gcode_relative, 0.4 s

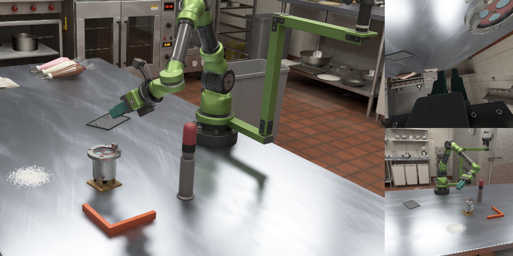R 406 58 183, 31 -75 -58, 93 38 2, 13. Camera 1037 1230 657, -57 -74 -36, -81 59 6

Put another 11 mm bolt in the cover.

G91 G1 X-15.4 Y-33.8 Z6.9 A11.9 B4.4 C-24.6 S15.1
